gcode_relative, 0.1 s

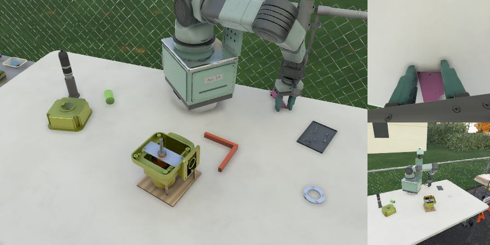R -289 219 12, 0 0 -100, 96 -27 0, 41. Camera 514 995 810, -32 -69 -65, -91 42 0

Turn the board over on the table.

G91 G1 X-1.8 Y0.8 Z0.1 A0.0 B0.1 C4.0 S41.4
